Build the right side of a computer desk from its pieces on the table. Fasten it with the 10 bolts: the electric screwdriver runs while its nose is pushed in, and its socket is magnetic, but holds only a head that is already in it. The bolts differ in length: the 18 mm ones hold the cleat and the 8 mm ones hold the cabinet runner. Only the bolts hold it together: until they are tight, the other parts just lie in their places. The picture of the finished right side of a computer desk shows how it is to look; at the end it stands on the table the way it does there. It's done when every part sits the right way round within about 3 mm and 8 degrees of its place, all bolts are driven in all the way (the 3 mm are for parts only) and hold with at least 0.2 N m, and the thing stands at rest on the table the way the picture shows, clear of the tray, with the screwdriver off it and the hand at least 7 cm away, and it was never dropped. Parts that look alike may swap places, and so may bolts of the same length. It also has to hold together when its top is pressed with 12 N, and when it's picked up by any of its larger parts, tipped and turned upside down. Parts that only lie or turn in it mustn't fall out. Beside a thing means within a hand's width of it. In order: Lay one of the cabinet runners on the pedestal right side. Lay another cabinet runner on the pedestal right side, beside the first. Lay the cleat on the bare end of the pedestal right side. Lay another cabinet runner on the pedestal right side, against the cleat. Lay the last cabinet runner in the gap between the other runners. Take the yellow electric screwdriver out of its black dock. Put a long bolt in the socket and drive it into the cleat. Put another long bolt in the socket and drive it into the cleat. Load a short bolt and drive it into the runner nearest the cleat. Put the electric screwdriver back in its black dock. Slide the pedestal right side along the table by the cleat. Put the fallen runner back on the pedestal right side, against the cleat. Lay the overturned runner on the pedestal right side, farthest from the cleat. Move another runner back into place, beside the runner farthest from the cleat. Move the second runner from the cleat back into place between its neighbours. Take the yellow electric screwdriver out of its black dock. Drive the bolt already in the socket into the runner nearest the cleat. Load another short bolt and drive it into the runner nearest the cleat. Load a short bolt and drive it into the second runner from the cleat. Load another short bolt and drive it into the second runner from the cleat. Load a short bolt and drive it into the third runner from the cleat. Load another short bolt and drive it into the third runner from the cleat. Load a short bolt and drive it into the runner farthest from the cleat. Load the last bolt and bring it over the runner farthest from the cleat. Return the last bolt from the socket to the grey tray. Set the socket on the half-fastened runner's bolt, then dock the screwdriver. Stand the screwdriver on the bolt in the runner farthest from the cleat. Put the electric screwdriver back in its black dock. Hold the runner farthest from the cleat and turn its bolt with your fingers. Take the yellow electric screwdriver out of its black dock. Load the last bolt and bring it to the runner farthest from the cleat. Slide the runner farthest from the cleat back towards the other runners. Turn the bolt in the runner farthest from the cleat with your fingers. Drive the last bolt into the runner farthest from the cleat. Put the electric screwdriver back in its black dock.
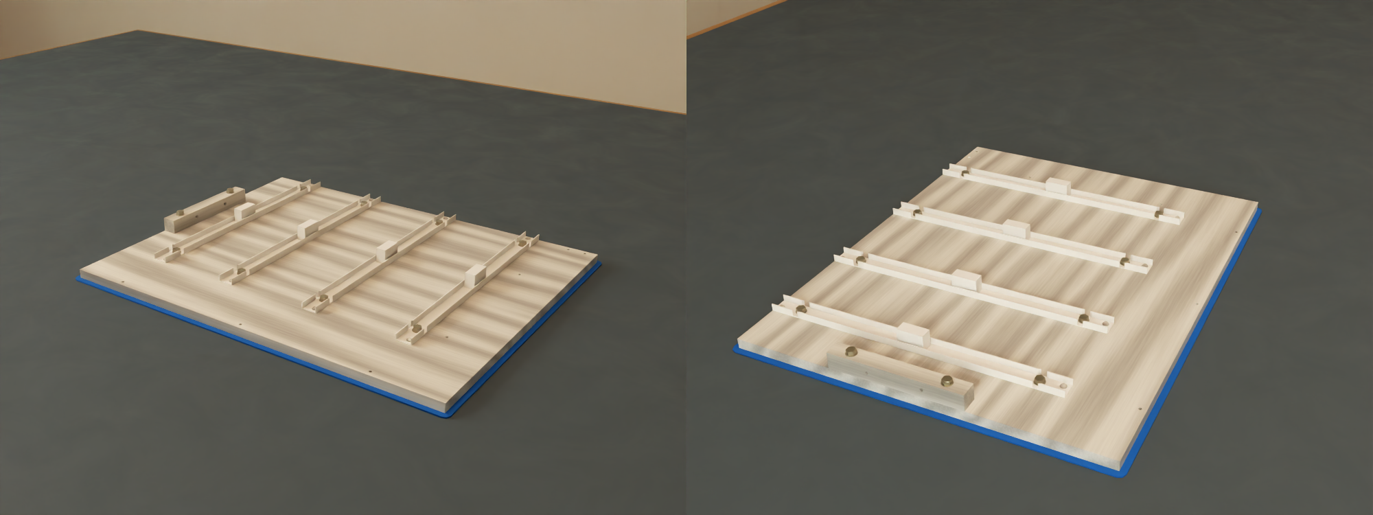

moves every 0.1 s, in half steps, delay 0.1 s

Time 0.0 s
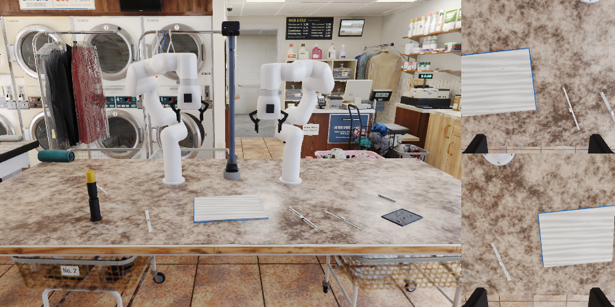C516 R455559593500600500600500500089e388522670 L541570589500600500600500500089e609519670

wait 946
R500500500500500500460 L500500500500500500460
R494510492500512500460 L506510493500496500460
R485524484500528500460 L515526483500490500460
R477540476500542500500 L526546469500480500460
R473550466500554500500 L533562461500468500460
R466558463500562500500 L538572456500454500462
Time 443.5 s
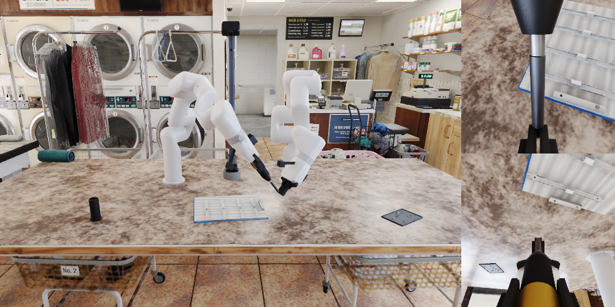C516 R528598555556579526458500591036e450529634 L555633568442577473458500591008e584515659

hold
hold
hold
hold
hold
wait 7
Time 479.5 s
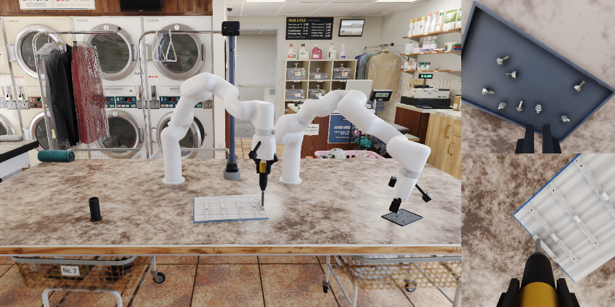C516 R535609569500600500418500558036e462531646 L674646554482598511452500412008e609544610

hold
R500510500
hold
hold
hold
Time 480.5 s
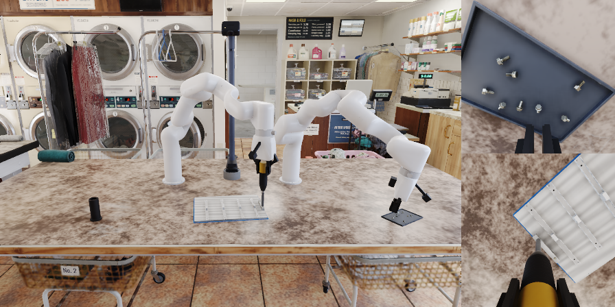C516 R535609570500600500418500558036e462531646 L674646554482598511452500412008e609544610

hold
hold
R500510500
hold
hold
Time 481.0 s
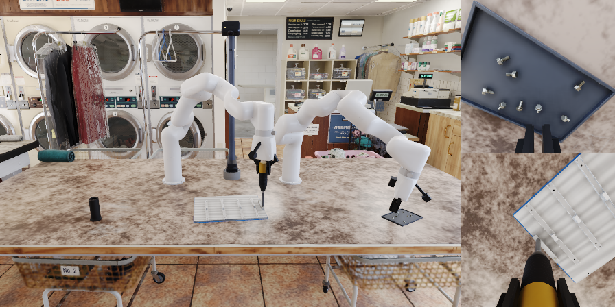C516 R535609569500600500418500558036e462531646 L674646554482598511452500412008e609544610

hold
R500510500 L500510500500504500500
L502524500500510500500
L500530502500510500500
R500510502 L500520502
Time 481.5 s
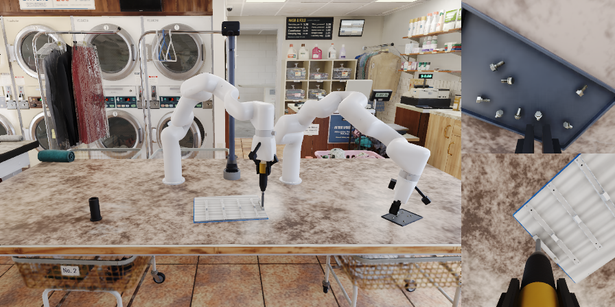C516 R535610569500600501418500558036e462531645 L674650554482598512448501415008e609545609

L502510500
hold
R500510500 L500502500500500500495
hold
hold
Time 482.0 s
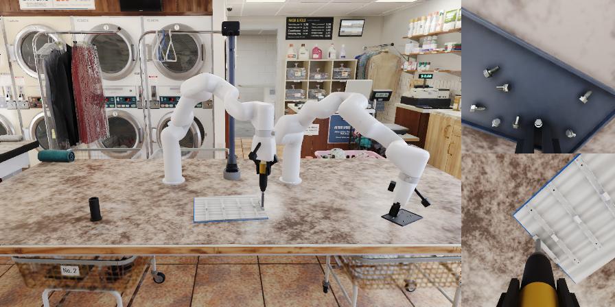C516 R535610569500600501418500558036e462531646 L674651554483598511447500415008e609546608

L500502500500500500490
L500496502
hold
L500502500
hold
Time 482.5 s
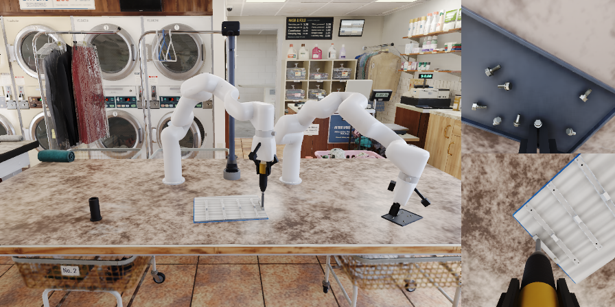C516 R535610569500600500418500557036e462531645 L674651555483598511447500415002e609546609

hold
L500502500
hold
hold
hold
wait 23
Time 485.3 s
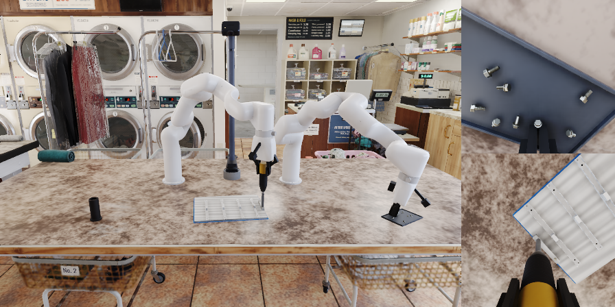C516 R535610569500600500418500558036e462531645 L674652554483598511447500415002e609546608

hold
hold
hold
hold
hold
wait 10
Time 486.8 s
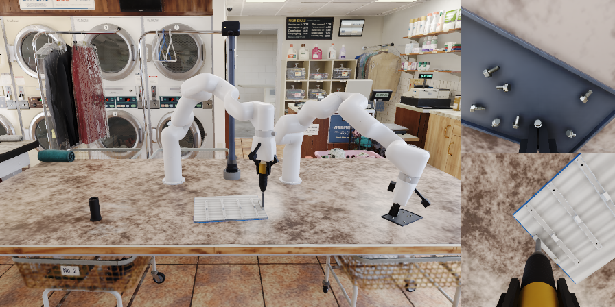C516 R535610569500600500418500558036e462531645 L674652554483598511447500415002e609546608

hold
hold
hold
hold
hold
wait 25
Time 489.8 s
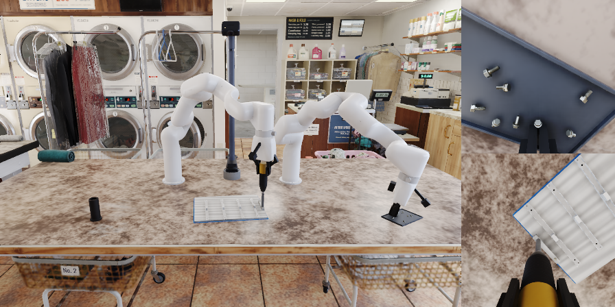C516 R535610569500600500418500558036e462531645 L674652554483598511447500415002e609546608

hold
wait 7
R500504500 L500494500
R500492500 L498476501500502500500
R498480500 L485460502498508501500
R497468497501496496500 L460458504490522506500
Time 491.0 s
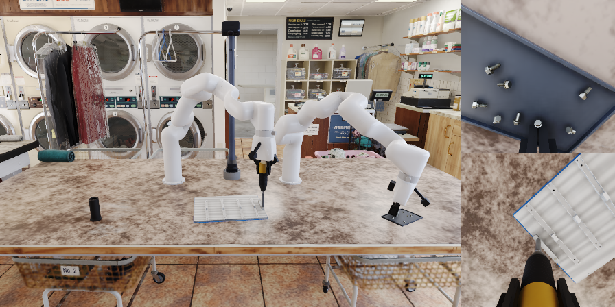C516 R535609569500600500418500558036e462531646 L674650555482598511447500415002e609545609

R496454493504492493500 L432470510487534511500
R491460485506486485500 L413474511483544512500
R487476484507480479500 L404474513481550512500
R484482482508478475500 L401476514478550513500
R486478482506476475500 L398478513476552513500
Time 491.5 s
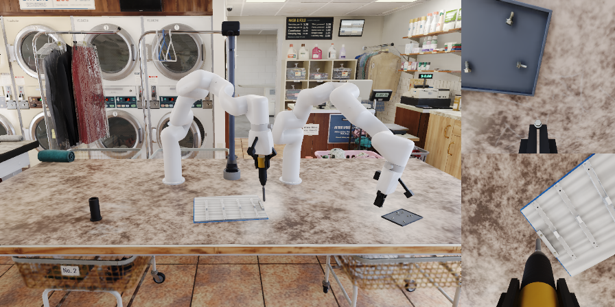C516 R533602567510599505413507549036e457528644 L655641557477597505423485439002e602531620

R486480482506478475500 L400482512477550511500
R486482482504478474500 L398484513477550511500
R483482479505478472500 L400484514475550510500
R484482482503478472500 L400484512471550509500
R482484481502480474500 L398486513471550507500
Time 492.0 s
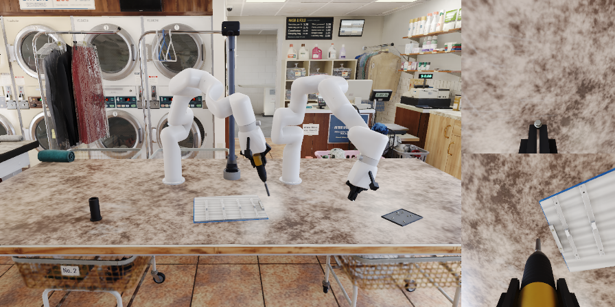C516 R529597562532594515408526530036e450525641 L628636561468595496406467487002e595521636

R485484480501480473500 L401486514470548505500
R485486480501480471500 L397490515470550505500
R485490484501482473500 L399494516470548505500
R487494484500484475500 L401494514468548504500
R494498490501488482500 L408494512468544502500
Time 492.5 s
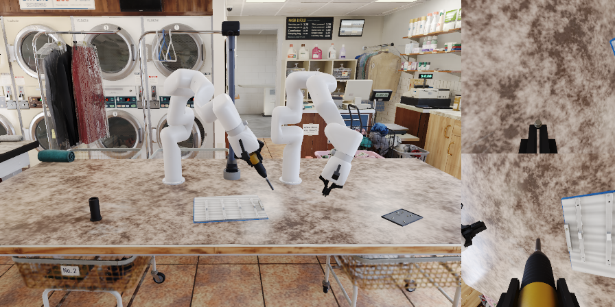C516 R525594557552582524415551512036e445525636 L597633565458590487417468545002e588516653

R502510499501494490500 L417496512473538501500
R509512504 L432498510477530500500
L444498509479526501500
R500500500 L444500509479526501500
L429500511473532499500
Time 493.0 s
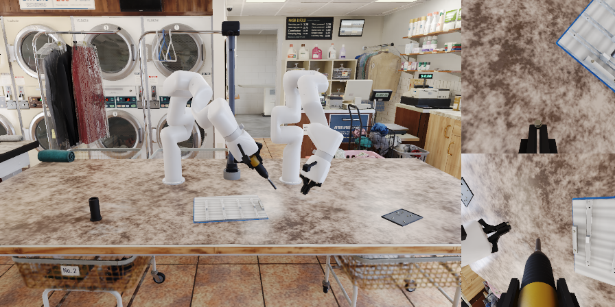C516 R526596557556578526418556508036e445526635 L579632568453586481434480573002e586515659

L419502510471534499500
L420502505476530498500
L435500498482520499500
L454500493492510500500
L471500491
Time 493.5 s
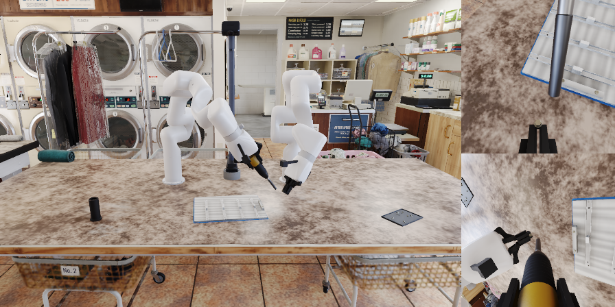C516 R526596557556579526418556508036e445526635 L559632569448582476457499590002e584515662

L487498493
hold
hold
L500500500498500500500
hold
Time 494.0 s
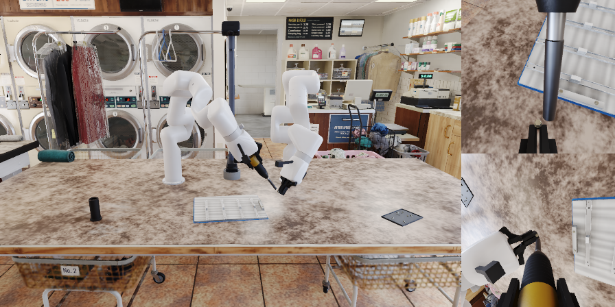C516 R525596557556579526418556508036e445526635 L556632568447581476458500591002e583515660

hold
hold
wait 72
R501500496
R504502491
R505506489
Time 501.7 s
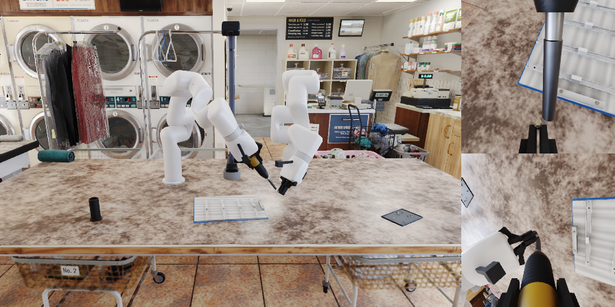C516 R526596556556579526418556508036e445526635 L556632568447581475458500591002e583515661

R504506493
R505506497 L500498500
R504502499 L500500500
R504504501 L502500500
R504502501
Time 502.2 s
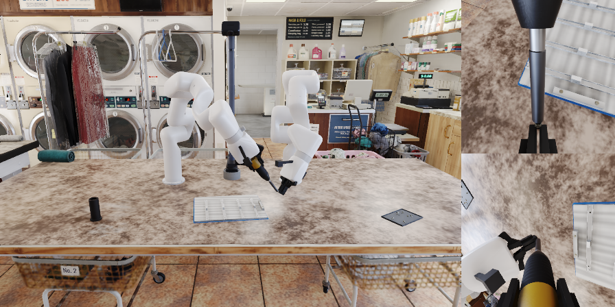C516 R527598555556579526418556508036e447527633 L556632568447581475458500591002e583515661

R505500503 L500498498
R505498503
R507498504
R507498504
R505500503508510502500 L498498500
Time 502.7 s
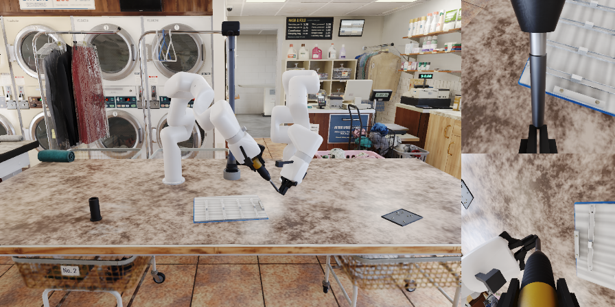C516 R528598555556579526418556509036e447528633 L556632568448582475458500591002e583515660

R503502503517522506500
R503504503521528507500
R503504503521528507500
R501502502523530508500
R501502502523530508500
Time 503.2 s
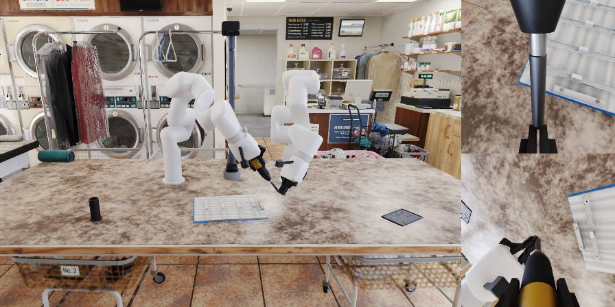C516 R528598555556579526418548531036e447528633 L556632568448582475458500591002e583515660

R501502502523530508500
R501500502520530509500
R501500502522530510500e509502504
R501500502523528508500
R501500502523530508500
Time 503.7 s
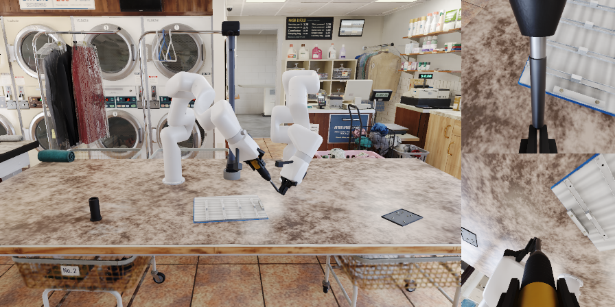C516 R528598555556579526427532561036e448528634 L556632568448582475458500591002e583515661

R503500503521530507500
R501500502521530507500
R502500500523530508500
R502500500523528508500
R503500503521528507500
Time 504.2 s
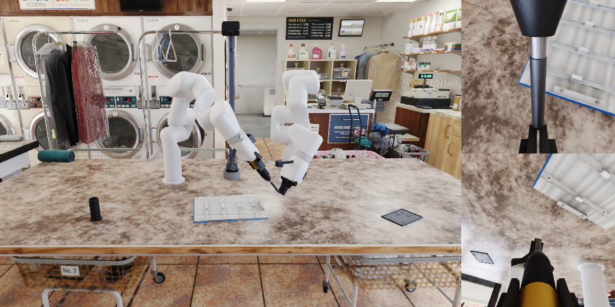C516 R528598555556579526448509585036e449528634 L556632568448582475458500591002e583515661

R501498502515520506500
R500498502
hold
R500498500
R500498500
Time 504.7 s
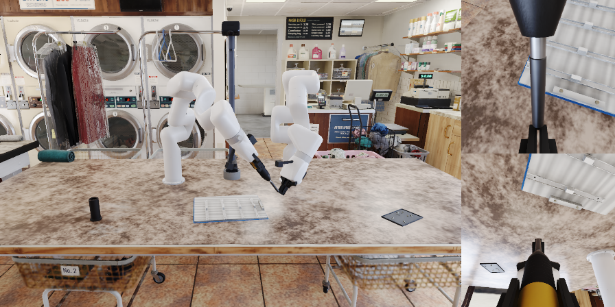C516 R528598555556579525458500591036e449528634 L556632568448582475458500591002e583515661

hold
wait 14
L500502500500500500514
L500502500500500500508
hold
L500500500
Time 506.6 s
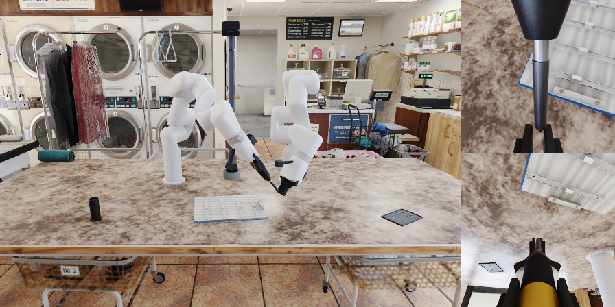C516 R528598556556579526458500591036e449528634 L556632568447581475458500591016e583515660

hold
hold
hold
hold
hold
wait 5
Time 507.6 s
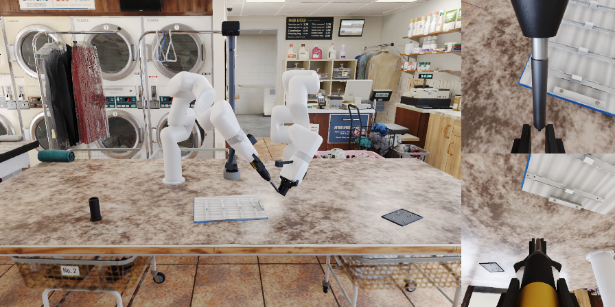C516 R528598555556579526458500591036e449528634 L556632568447581475458500591014e583515660

hold
hold
hold
hold
hold
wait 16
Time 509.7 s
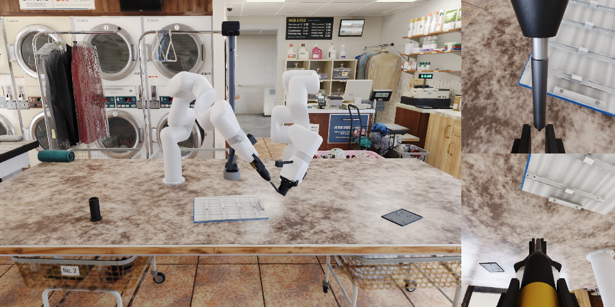C516 R528598555556579526458500591036e449528634 L556632568447581475458500591014e583515660

hold
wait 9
L502500500
R493488504498498501500 L515504508
R486480513493494504500 L533508517500498500503
R488480522488492507500 L545508518506490501500
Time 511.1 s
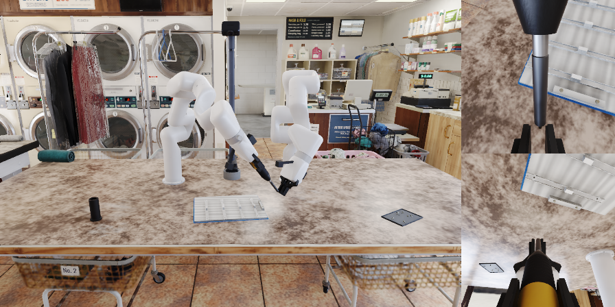C516 R527598556555579526457500590036e449528635 L557632569447581475458500591014e584515661

R495494530487490511500 L547504512512482503495
R500502541486488513500 L548500504517472504500
R500500548483484516500 L548500498524462504500
R499504551483482518500 L548498491530452505500
R498506557482480520500 L551500492533446506500
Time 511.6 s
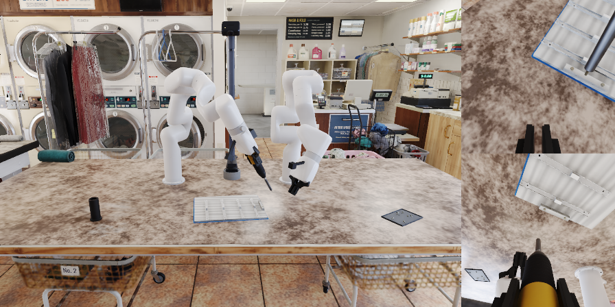C516 R526596565543588520448507585036e445523643 L570633571450583475440488579008e585515663

R497508561480480522500 L558500492533442506500
R499508562480478522500 L558498492531440508500
R496512563483478525500 L558500492531438508500
R497512561485478525500 L556500491532440506500
R497512559486478523500 L556500489530438505500
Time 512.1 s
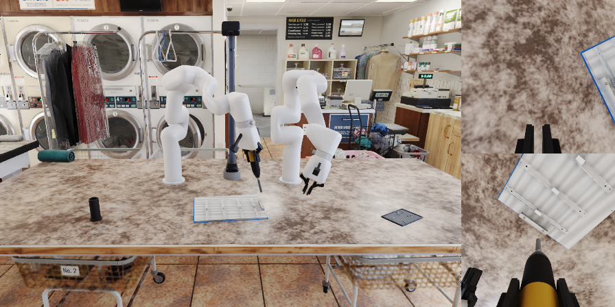C516 R525599582519598508429507570036e439518652 L586633569459588476410464523008e586515660

R498514557486480521500 L556500491527438507500
R499512543489484518500 L558502492525438506500
R500512531494488515500 L558502492526438504500
R498516516498494508500 L558504492525436506500
R500522508 L558502490523436506500
